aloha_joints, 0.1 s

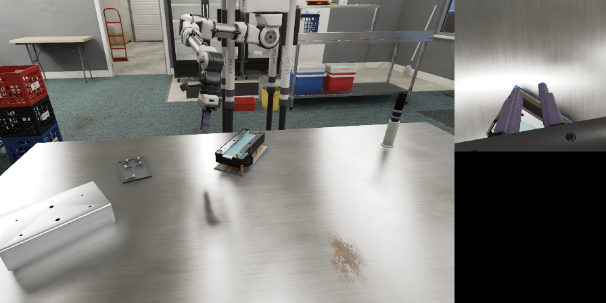R joints 83 98 -103 101 84 -72 -78, 697 -321 136, 14 -17 -98, -98 -15 -12, 24. Torso joints 672. Base. Camera 1597 -342 520, -88 10 -47, 12 99 -1
[1.441, 1.718, -1.792, 1.761, 1.458, -1.249, -1.360, 0.22, 0.672, 0.000, 0.000, 0.000]

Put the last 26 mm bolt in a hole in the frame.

[1.411, 1.736, -1.848, 1.682, 1.324, -1.202, -1.394, 0.22, 0.671, 0.000, 0.000, 0.000]
